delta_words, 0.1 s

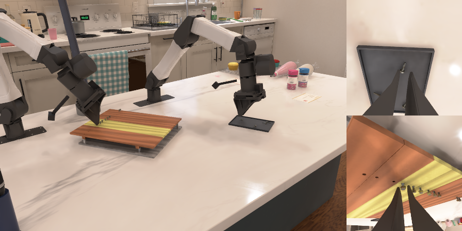R -282 393 948, 52 81 26, -46 2 89, 10. L 247 417 1054, 13 99 -11, 64 0 77, 13. Camera 1209, -1 37 93, 100 3 0

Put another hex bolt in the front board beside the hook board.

R right 0 tipaway 0 L left 2 up 1 away 3 tipaway 1 cw 2 tipleft 2 open 1
